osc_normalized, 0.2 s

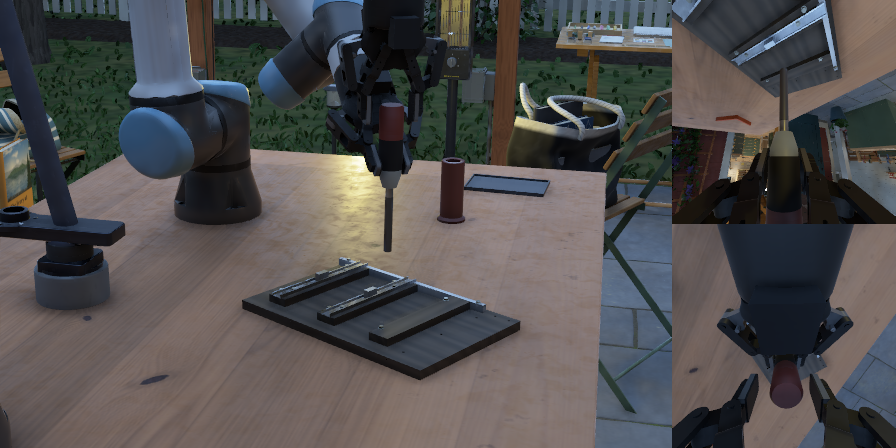R 430 56 1042, -2 4 -100, 87 49 0, 55. L 426 66 972, 41 -70 -58, 86 50 -1, 31. Camera 687 -1263 1324, -23 92 -31, 97 24 0

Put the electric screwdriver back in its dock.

[-0.001, 0.005, 0.168, 0.000, 0.000, 0.000, -0.30, 0.000, 0.000, 0.000, 0.000, 0.000, 0.000, 0.77]
